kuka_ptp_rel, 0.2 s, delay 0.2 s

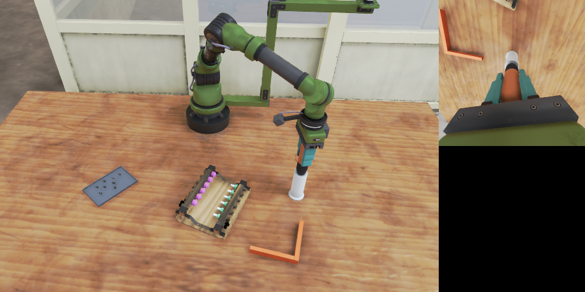R joints -13 35 41 81 -49 86 -68, 364 308 168, 0 0 -100, -99 -17 0, 32. Camera 1109 109 884, -74 -4 -68, -6 100 0

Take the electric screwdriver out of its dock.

PTP_REL {A1 -0.12, A2 -0.63, A3 0.00, A4 -1.00, A5 -0.11, A6 1.75, A7 -1.10}
GRIP(15.5)
